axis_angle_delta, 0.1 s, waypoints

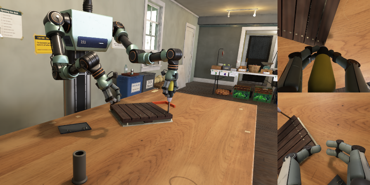R 606 -146 920, 37 47 -80, 53 -82 -23, 11, tips 0 -15 129, 12 14 131, -12 13 130. L 643 211 919, -3 0 -100, 12 99 0, 23, tips 0 20 145, 12 -18 146, -12 -22 146. Base. Camera 1333 -724 1168, -70 68 -21, 69 72 5

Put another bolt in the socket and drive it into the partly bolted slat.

right position: 0.1 0.0 -0.1; rotation: -0.60 0.77 0.22 0.1; gripper: 1.1; thumb: 0.0 0.0 0.0; index: 0.0 0.0 0.0; middle: 0.0 0.0 0.0
left position: 0.0 0.2 0.1; rotation: -0.24 0.96 -0.16 0.2; gripper: 0.8; thumb: 0.0 -2.0 -0.9; index: 0.0 1.5 -0.6; middle: 0.0 1.6 -0.5
base: 0.1 0.0 0.0
